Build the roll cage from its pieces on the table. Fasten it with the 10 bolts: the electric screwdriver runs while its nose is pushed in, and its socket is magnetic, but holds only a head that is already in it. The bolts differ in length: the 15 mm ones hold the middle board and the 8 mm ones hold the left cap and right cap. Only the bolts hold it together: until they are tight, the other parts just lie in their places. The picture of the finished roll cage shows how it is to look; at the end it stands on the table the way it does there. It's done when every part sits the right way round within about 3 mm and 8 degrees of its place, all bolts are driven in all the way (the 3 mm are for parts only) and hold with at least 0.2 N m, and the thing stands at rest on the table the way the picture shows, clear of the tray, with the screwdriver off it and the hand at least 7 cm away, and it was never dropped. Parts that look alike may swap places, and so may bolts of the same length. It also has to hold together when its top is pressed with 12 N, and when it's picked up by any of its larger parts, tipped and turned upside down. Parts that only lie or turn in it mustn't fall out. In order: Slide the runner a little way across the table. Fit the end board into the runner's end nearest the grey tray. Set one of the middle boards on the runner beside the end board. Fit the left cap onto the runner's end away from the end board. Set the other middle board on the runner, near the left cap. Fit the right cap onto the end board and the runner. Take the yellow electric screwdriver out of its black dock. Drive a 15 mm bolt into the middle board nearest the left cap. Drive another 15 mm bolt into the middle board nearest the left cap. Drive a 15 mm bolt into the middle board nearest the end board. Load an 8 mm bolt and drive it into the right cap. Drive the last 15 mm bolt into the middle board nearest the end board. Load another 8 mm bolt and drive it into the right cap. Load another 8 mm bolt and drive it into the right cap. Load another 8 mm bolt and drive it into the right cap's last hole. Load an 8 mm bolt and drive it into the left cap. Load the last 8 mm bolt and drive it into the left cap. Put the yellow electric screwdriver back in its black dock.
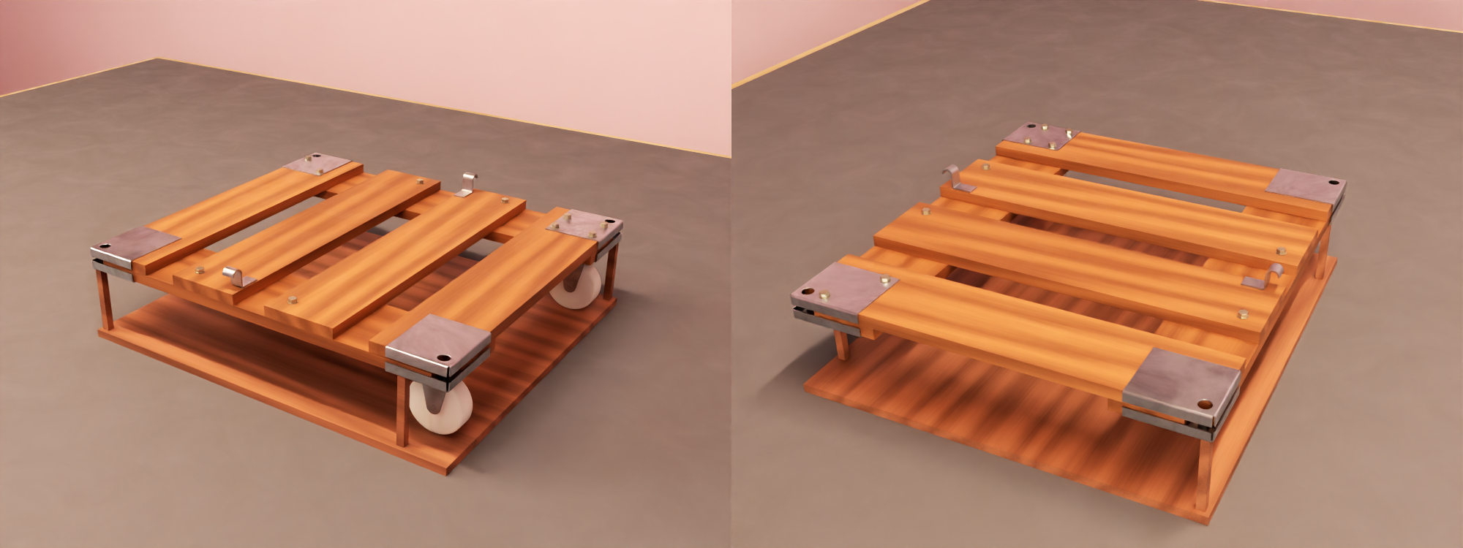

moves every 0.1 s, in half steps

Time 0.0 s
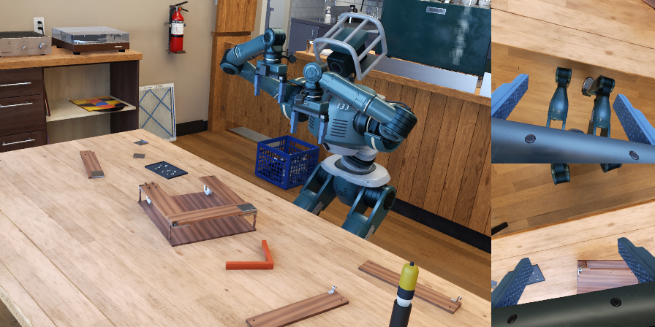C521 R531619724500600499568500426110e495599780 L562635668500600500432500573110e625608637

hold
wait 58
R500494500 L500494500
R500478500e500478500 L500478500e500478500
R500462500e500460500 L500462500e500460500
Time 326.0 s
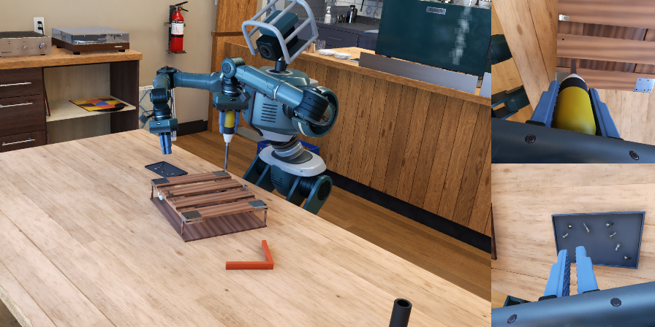C521 R440683731517596478426527561010e426630818 L500639675499600501406500465035e557599633

R478516554540578509500 L566506469
R481518549535574513500 L547504476
R486522546529564514500 L529504485499500498500
R489524532518546511500 L515500494
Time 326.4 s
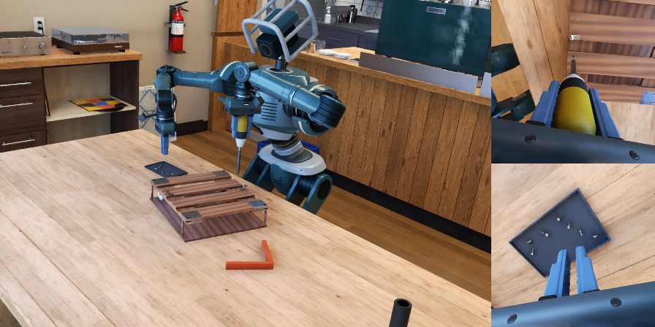C521 R436687741502600496464504593010e426628818 L508640671500600502406500465035e569602630

R493528521510530507500
R497526511506516505500 L500498500
R499520502
hold
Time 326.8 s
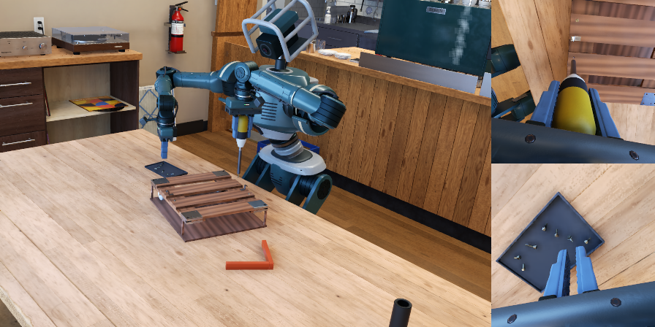C521 R436692743499600499473500596010e426630818 L509640671500600501406500465035e570602630

hold
hold
hold
hold
hold
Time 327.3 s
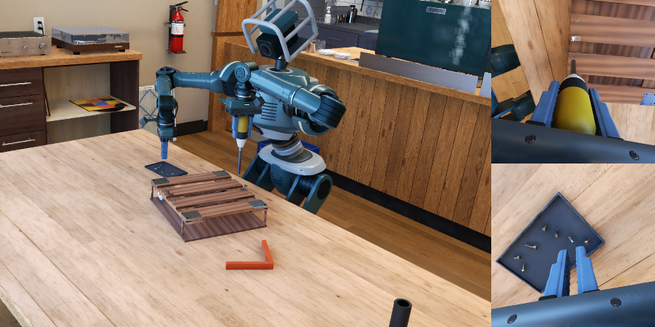C521 R436692743499600499473500596010e426630818 L509640671500600501406500465035e570602630

hold
hold
hold
hold
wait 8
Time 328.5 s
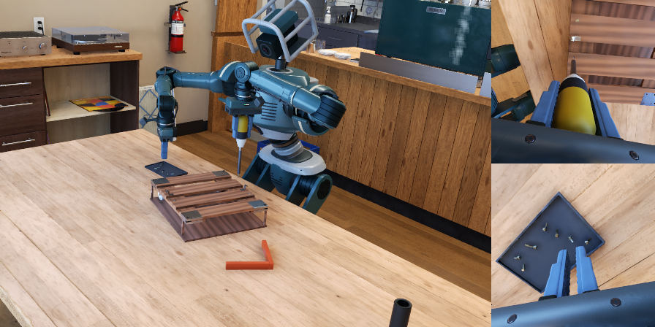C521 R436692743499600499473500596010e426630818 L509640671500600501406500465035e570602630

hold
hold
hold
hold
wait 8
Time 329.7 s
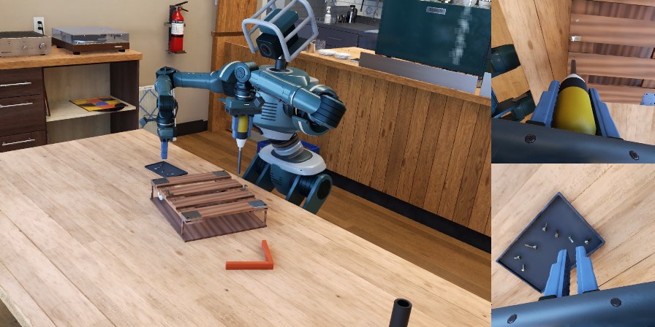C521 R436692743499600499473500596010e426630818 L509640671500600501406500465035e570602630

hold
hold
hold
hold
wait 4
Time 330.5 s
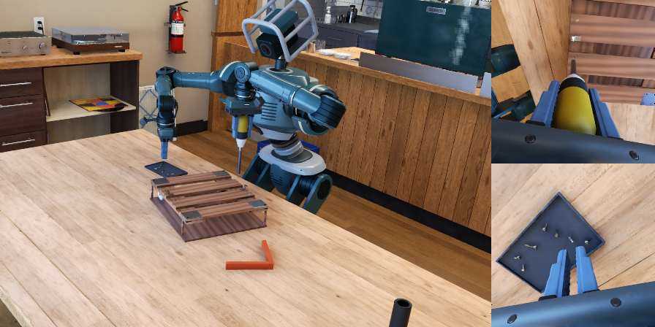C521 R436692743499600499473500596010e426630818 L509640671500600501406500465035e570602630

hold
hold
hold
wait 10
R500504500 L500500500
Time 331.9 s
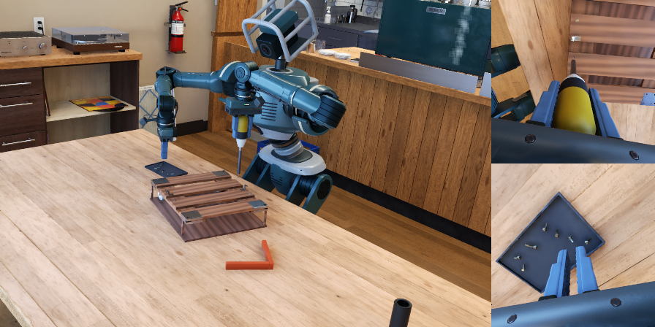C521 R436692743499600499473500596010e426630818 L509640671500600501406500465035e570602630

R500510500500502500500 L500502500
R502518499500504500500 L500508500
R502526499500506500500 L498512501
R502526499500506500500 L498516501
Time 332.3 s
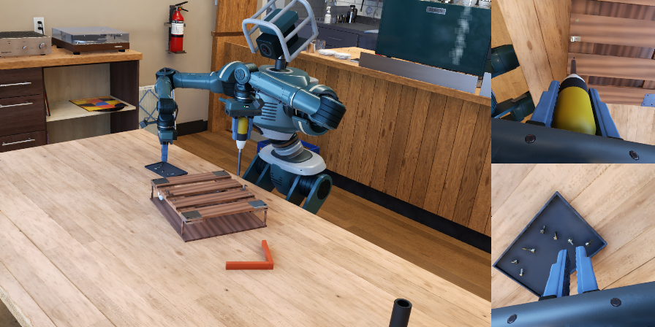C521 R436695743499600499476500597010e426631818 L509642671500600501406500465035e570603630

R502522499500506500500 L499516502
R502512499 L501514502
R500504500 L500510500
L500504500
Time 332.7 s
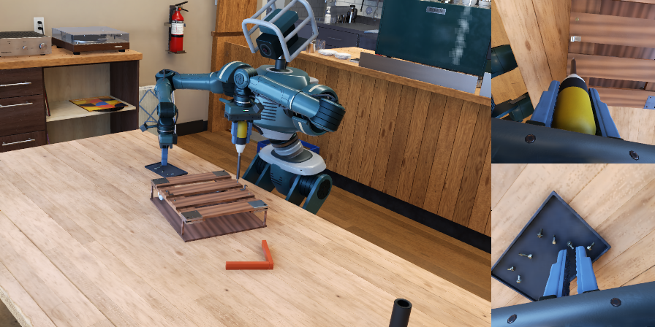C521 R436698743499600499478500598010e426632817 L508645671500600501406500465035e570604629

hold
hold
R500500500
hold
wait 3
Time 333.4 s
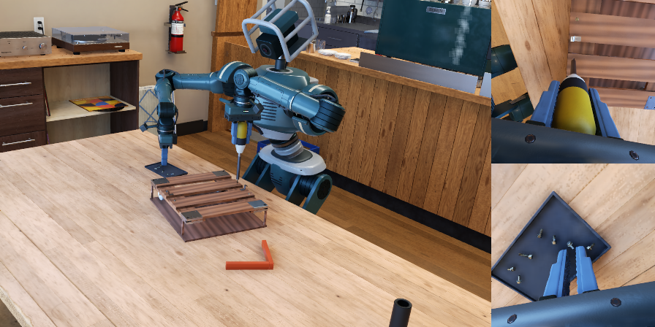C521 R436698743499600499478500598010e426632817 L508646671500600501406500465035e570605629

hold
hold
hold
hold
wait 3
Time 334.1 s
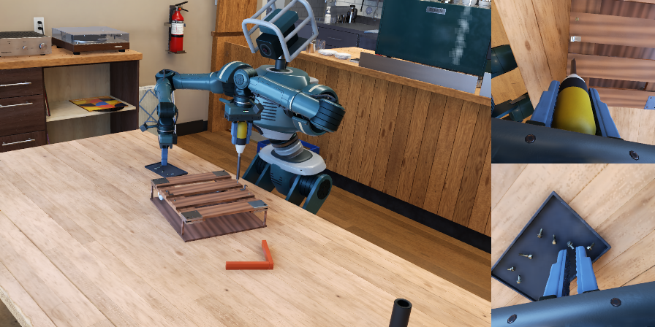C521 R436698743499600499478500598010e426632817 L508646671500600501406500465035e570605629

hold
hold
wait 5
R500502500
R498504501 L499500498
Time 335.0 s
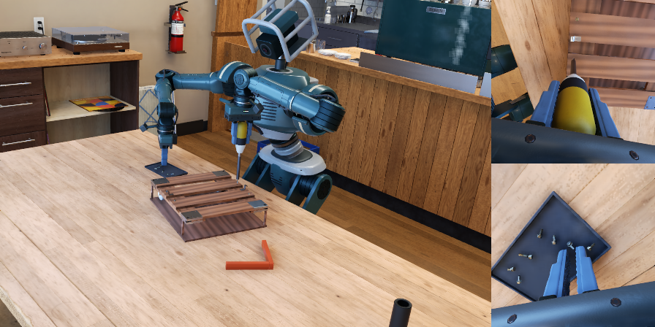C521 R436699743499600499478500598010e426632817 L508646671500600501406500465035e570605629

R498508501 L501500498
R500510500 L499502498
R500510500 L500502500
R500506500 L500502500
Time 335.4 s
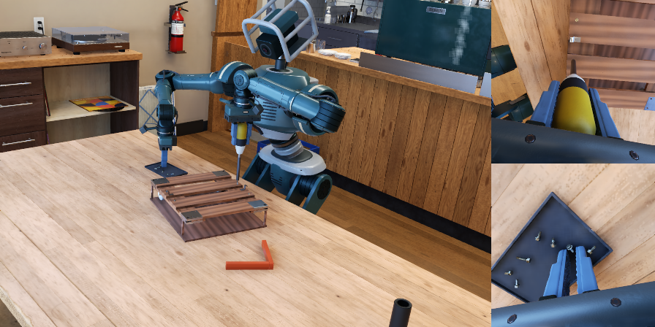C521 R436701743499600499478500598010e426633817 L508646671500600501406500465035e570605629

hold
L501500502
R500500500500500500490
L498500501
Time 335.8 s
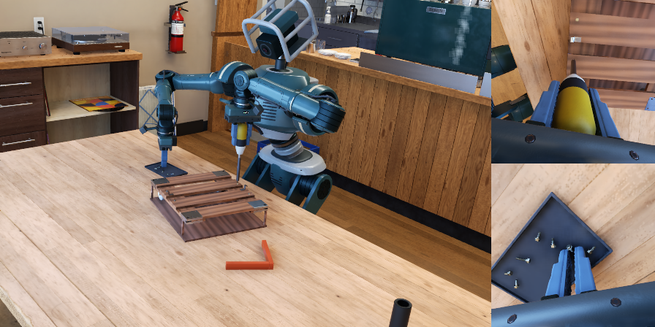C521 R436701743499600500478500598003e426633817 L508647671500600501406500465035e570605629

hold
L498500501
hold
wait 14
L502500499
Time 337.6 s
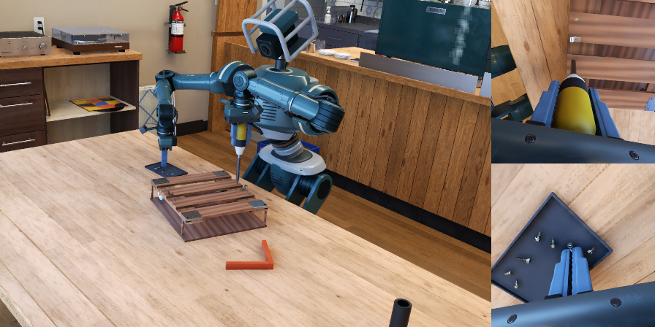C521 R436701743499600499478500598002e426633817 L508647671500600501406500465035e570605629

L502504501
L502508501
L500510500
L500510500
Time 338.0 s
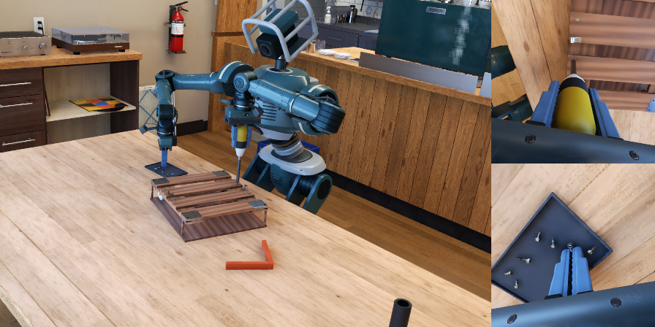C521 R436701743499600499478500598002e426633817 L508649671500600501406500465035e570606629

L500510500
R500502500
L498506499
L499506498
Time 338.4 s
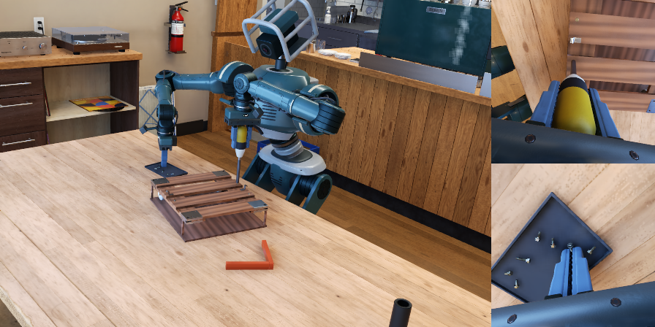C521 R436701743499600499478500598002e426633817 L508649671500600501406500465035e570606629

L500508500
L502508499
hold
L501508502
